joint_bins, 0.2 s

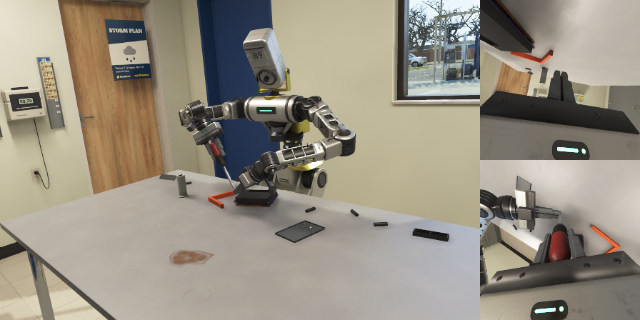R joints 88 17 -77 81 100 -78 36, 476 52 240, -3 47 -88, 46 -77 -44, 30. L joints 56 54 -68 93 117 -55 113, 469 137 105, 7 -78 -62, 100 8 1, 2. Torso joints 376. Base. Camera 1415 1137 549, -68 -70 -23, -70 71 -9

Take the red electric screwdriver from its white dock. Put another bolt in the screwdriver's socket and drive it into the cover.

128 128 128 128 128 128 128 47 128 128 128 128 128 128 128 1 128 128 128 128
